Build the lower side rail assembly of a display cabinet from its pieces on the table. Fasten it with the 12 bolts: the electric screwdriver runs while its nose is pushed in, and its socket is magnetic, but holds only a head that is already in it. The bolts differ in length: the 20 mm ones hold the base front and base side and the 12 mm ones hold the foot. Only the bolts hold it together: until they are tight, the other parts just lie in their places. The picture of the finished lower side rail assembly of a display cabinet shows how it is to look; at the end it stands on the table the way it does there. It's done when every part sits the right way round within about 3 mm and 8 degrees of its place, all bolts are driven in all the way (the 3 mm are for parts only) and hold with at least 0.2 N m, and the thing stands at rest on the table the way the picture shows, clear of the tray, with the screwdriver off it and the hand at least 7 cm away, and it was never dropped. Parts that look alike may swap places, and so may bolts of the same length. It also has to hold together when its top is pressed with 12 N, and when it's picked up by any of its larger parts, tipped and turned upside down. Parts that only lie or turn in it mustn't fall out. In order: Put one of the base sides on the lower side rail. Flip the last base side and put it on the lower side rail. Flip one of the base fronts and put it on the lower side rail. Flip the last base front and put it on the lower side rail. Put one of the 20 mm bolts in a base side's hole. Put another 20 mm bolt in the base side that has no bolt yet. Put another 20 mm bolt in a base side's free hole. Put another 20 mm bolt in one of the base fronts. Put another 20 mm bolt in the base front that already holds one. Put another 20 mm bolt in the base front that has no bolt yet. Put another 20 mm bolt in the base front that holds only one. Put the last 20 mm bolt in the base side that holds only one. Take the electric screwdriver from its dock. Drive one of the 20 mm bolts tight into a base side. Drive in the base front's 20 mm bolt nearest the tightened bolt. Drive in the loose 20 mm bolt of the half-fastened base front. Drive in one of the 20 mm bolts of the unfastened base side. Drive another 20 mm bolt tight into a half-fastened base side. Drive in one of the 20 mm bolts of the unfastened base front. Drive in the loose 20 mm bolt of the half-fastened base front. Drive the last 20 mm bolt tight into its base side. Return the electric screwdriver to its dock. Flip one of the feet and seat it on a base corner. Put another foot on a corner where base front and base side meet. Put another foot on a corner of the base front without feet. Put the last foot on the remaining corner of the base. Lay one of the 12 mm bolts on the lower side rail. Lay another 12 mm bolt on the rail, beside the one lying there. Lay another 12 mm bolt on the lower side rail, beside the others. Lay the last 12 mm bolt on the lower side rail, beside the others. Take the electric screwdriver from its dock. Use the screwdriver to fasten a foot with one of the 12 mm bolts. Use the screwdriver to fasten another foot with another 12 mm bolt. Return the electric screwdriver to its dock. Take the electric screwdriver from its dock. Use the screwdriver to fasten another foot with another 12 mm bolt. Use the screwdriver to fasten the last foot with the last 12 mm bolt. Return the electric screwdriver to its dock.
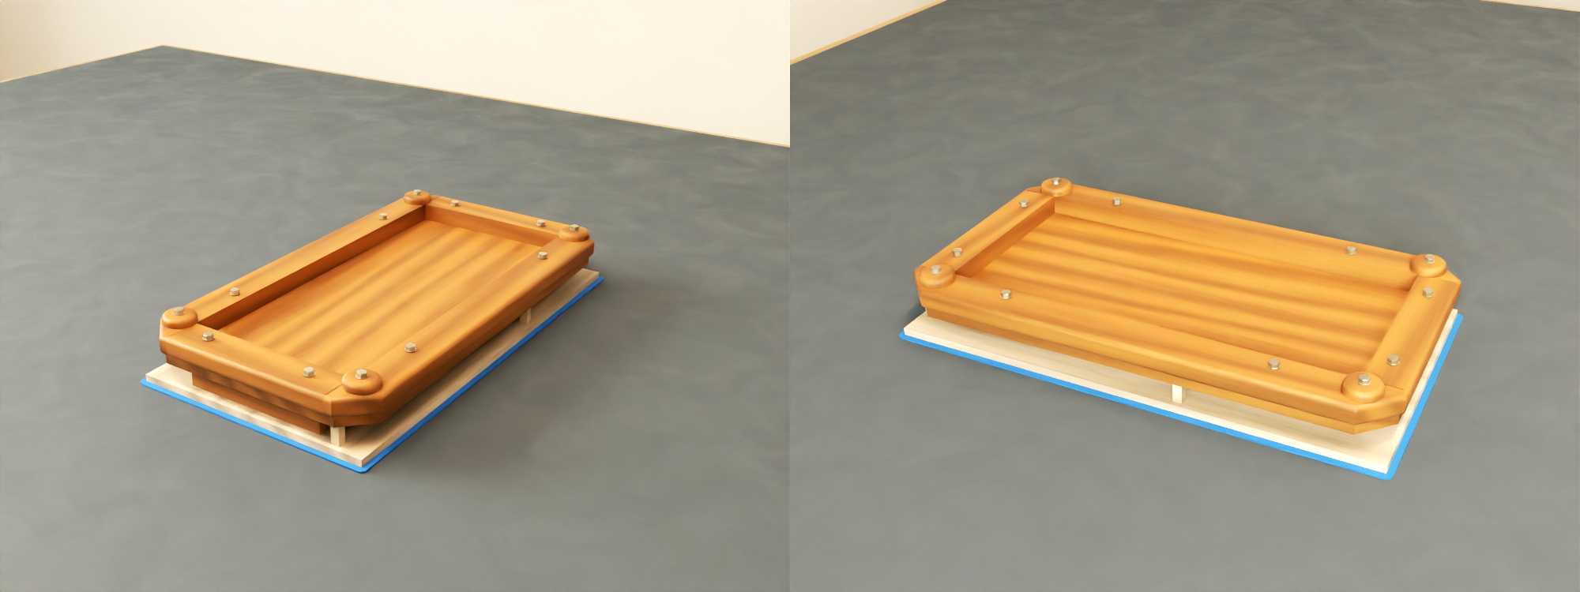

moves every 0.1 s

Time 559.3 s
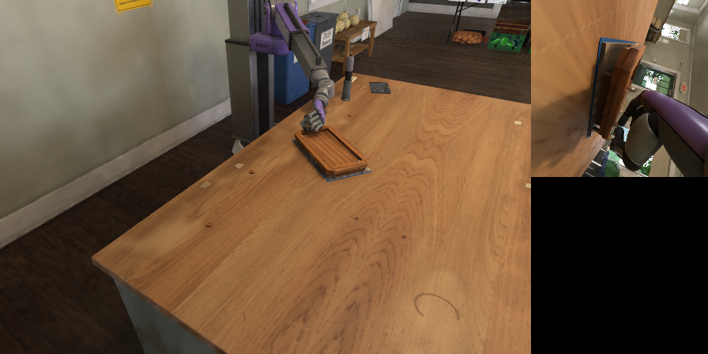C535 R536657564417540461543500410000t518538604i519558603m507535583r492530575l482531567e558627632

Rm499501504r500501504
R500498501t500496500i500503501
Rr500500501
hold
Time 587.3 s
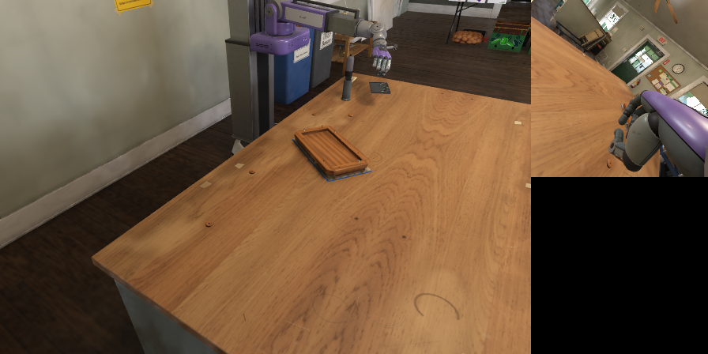C535 R628631635483592464506465407000t517536604i519559604m506536587r491532578l482532571e613592697

B502489500
B504478500
B507467500
B509458500
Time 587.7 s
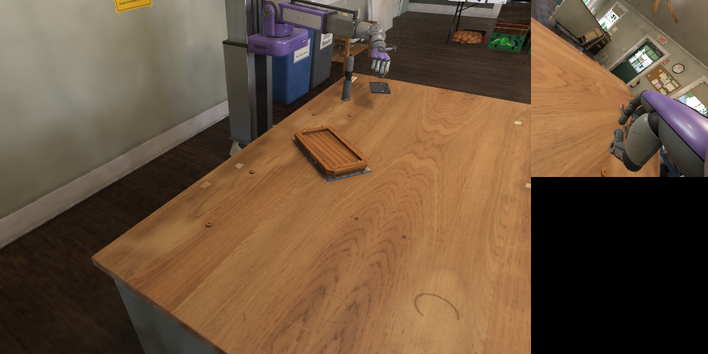C535 R624631625483592464506464407000t517536604i519559604m506536587r491532578l482532571e610592689

B511450500
B513442500
B514436500
B514432500
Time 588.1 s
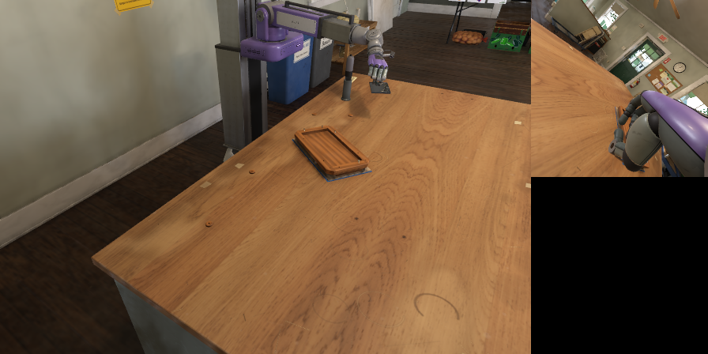C535 R614631602483592464506465407000t517536604i519559604m506536587r491532578l482532571e601592667

B514432500
B514432500
B514435500
B513438500
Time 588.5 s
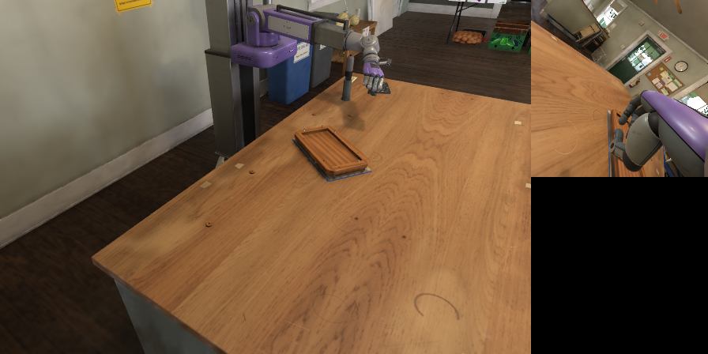C535 R605631579483592464506465407000t517536604i519559604m506536587r491532578l482532571e590592641

B512444500
B510453500
B508461500
B506471500
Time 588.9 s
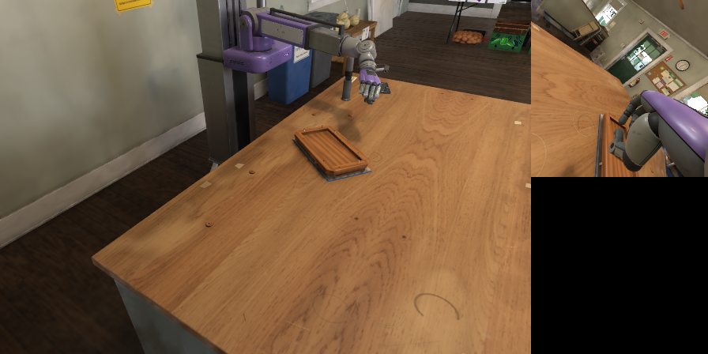C535 R596631558483592464506465407000t517536604i519559604m506536587r491532578l482532571e582592622

B504483500
hold
hold
hold
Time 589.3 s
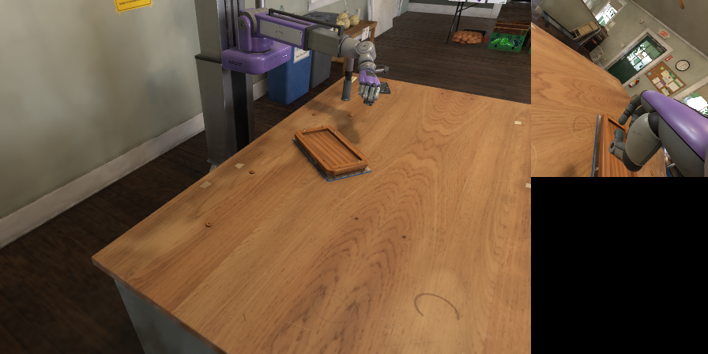C535 R595631556483592464506465407000t517536604i519559604m506536587r491532578l482532571e580592618

hold
hold
hold
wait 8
R501500504501501499500
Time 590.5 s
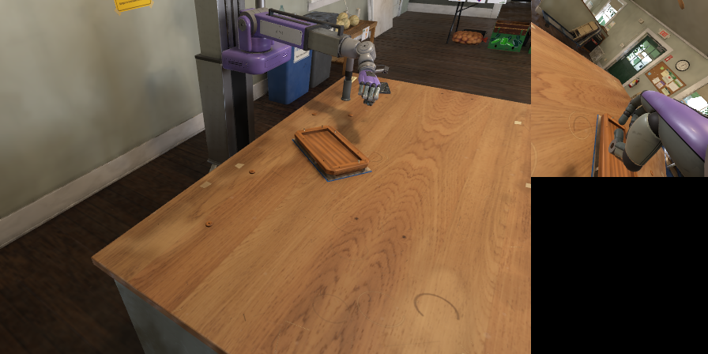C535 R595631556483592464506465407000t517536604i519559604m506536587r491532578l482532571e580592618

R505502515502503496500
R510505527503506492500
R515508538505509490500
R518510544506510488500
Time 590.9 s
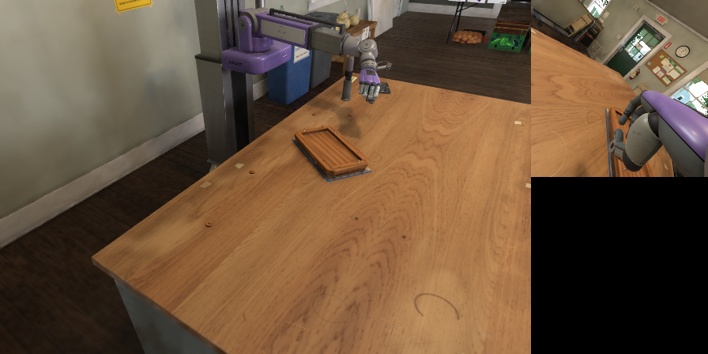C535 R600634568491595470493470405000t517536604i519559604m506536587r491532578l482532571e583593625

R519511547506511488500
R518512547507511489500
R519512548507512490500
R519511548507512490500
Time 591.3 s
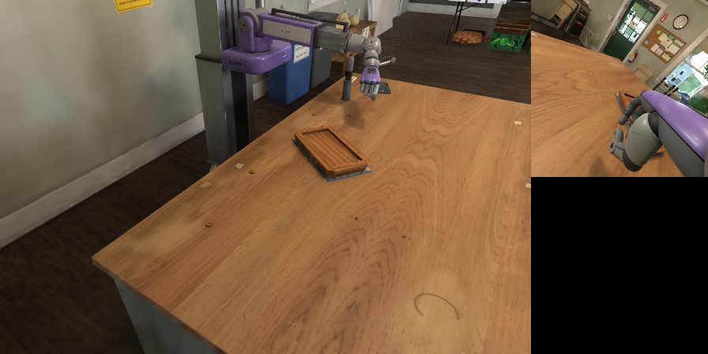C535 R609639588502598479474480406000t517536604i519559604m506536587r491532578l482532571e590594638

R520511548506512491500
R519510547506511492500
R519508548506511492500
R519506549506512492500
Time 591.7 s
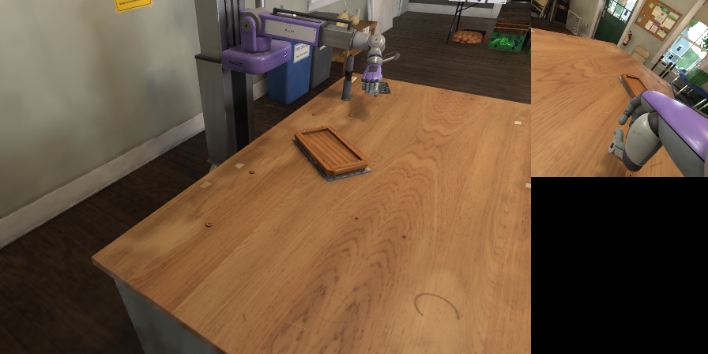C535 R617643608511598485457491410000t517536604i519559604m506536587r491532578l482532571e597595652

R520503550506513493500
R520501549505512493500
R520499549505510494500
R519499549504507495500
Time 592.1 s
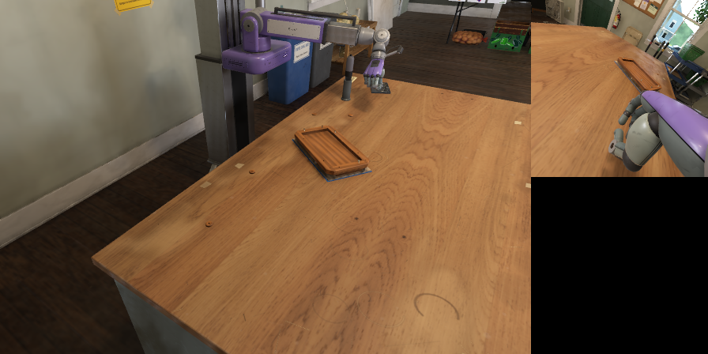C535 R626643628518598489443501418000t517536604i519559604m506536587r491532578l482532571e605594666

R520499549503502497500
R521500549502497499500
R522500549502493500500
R521503549501491500500
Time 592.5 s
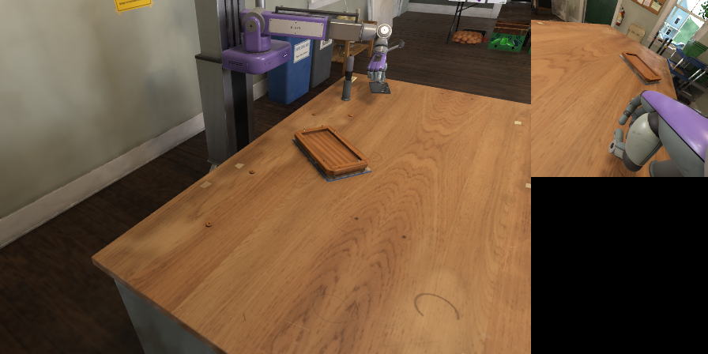C535 R635644649520598491447503415000t517536604i519559604m506536587r491532578l482532571e611593682

R520508547501491501500
R520514546501491502500
R520519545502491504500
R519523544501491504500
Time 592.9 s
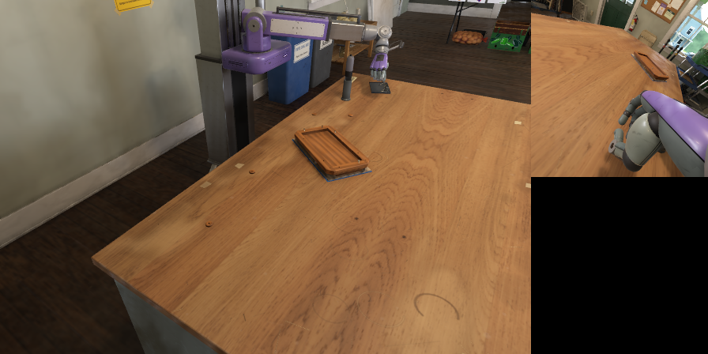C535 R642649666517598494457502410000t517536604i519559604m506536587r491532578l482532571e617597698

R517527541501492505500
R515529538501493505500
R513528531501494504500
R510525523501495503500
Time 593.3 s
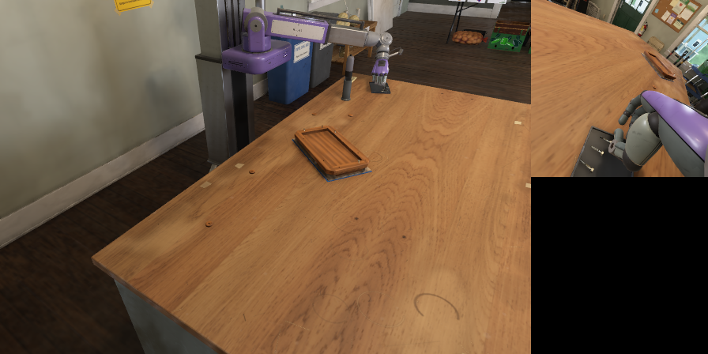C535 R649662682511599496467500406000t517536604i519559604m506536587r491532578l482532571e624607711

R505521512
R501515505
R499508500
hold
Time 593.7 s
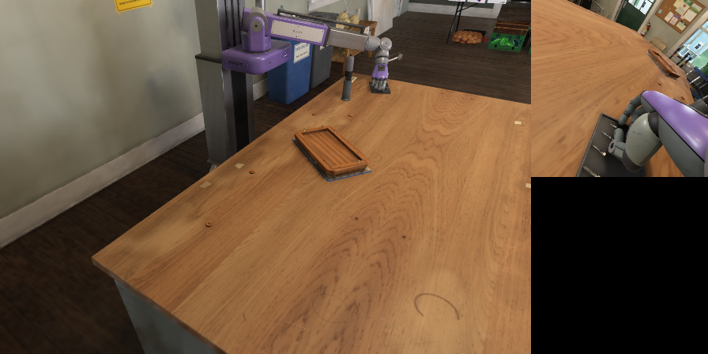C535 R650668685510599497468500405000t517536604i519559604m506536587r491532578l482532571e626613713

hold
R499498500
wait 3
R500500500
R500502501500501500500
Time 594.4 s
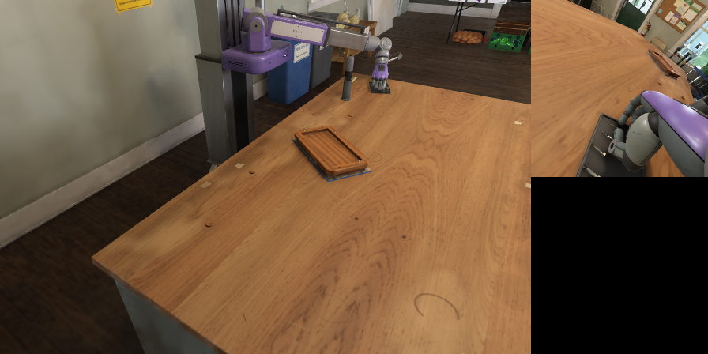C535 R650668685510599497468500405000t517536604i519559604m506536587r491532578l482532571e626613713

R501504503500502500500
R500504502
R500504501
R499503499i500501500
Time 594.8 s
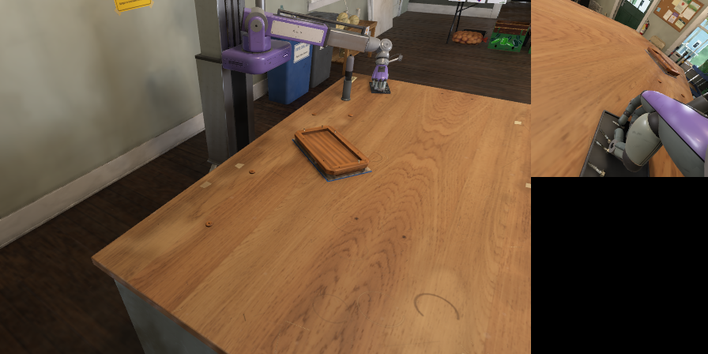C535 R650670686510599496466500406000t517536603i519559604m506536587r491532578l482532571e627615714

hold
Rt500500501
hold
R499501499i499502501
Rt500501501i500499500
Rt500501500r500499499
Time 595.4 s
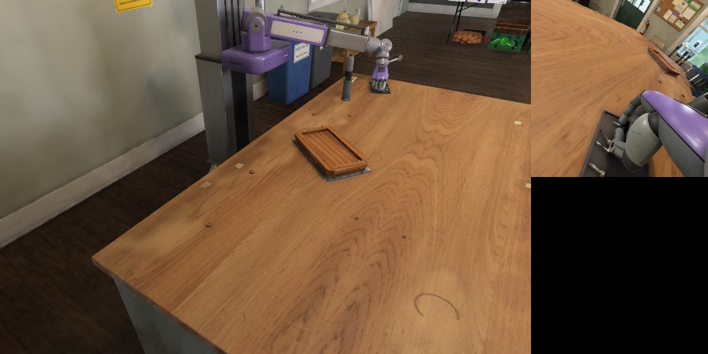C535 R650670686510599496466500406000t517537603i519559604m506536587r491532578l482532571e627615714

Rt501504499i501496499m500499497r500499497l500499498
Rt501506498i501495498m500498496r500499496l501499496
Rm500498496r500499496l502499496
Rt500504499i500496498m500498496r500499496l502499496
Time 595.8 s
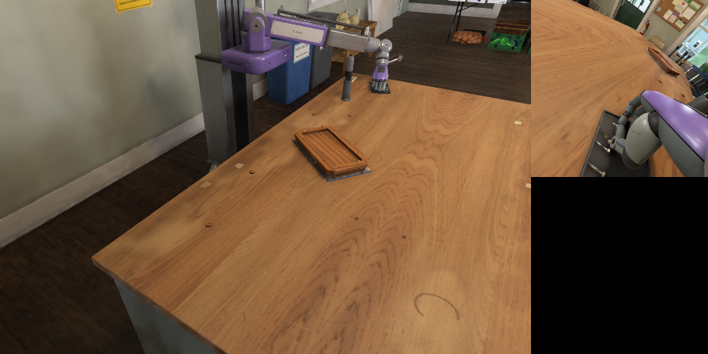C535 R650670685510599496466500406000t518542602i520554602m506534583r492530575l483531567e627615714

R499501499t500502500i500498499m500498496r500499496l501499496
Rm500499496r500499496l501499496
Rt500502500i500499500m500499496r500499496
Rr500499496l500501498
Rm500500498
Rm500501498r500500497
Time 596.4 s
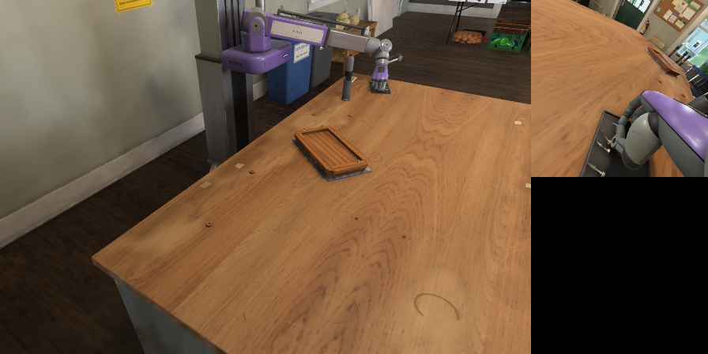C535 R650670685510599496466500406000t518542602i520554601m507533576r492529568l483531561e627615714

hold
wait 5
R499498500
R499490500t500502499
R496481493500502499500t500503499
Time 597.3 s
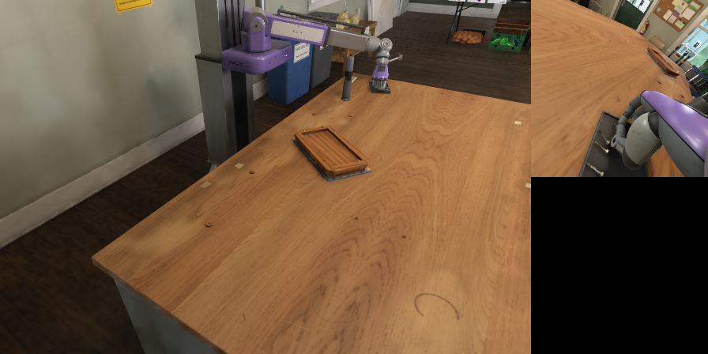C535 R650669685510599496466500406000t518543602i520554602m507533575r492529568l483531561e627614714

R490474480500504498500
R485472468500504497500i500497499r500500498
R482471460500503497500t501504498m500500498r500500497l501500499
R481472457500501498500i501496498m500499496r500500496l501500498
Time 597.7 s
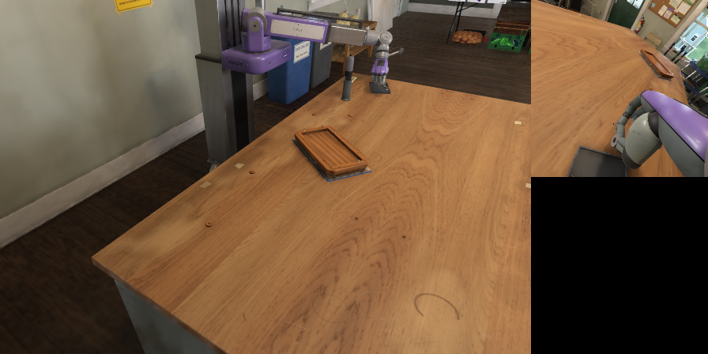C535 R645658674513599496462501408000t518543602i520554603m507533575r492529568l483531560e621605704

R481474456499497499500l501500498
R480476455499493500500t500504497m500500497r500500497l500500498
R479478454498491502500r500500497
R479480453498490503500
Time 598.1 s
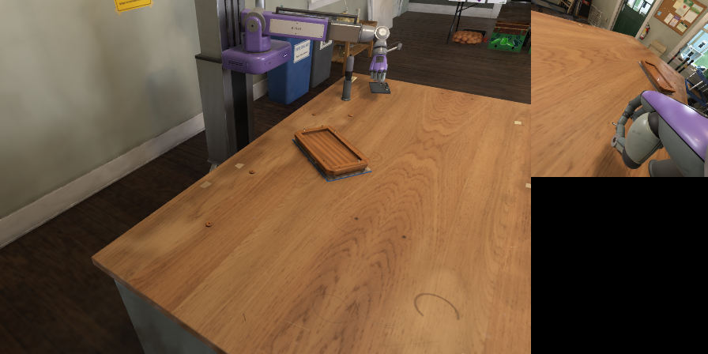C535 R636647653512599496471500404000t518543602i520554603m507533571r492529564l483531557e611596689

R479485453498490504500m500500499
R479490452497490505500
R479495452497490506500
R479498451497490507500
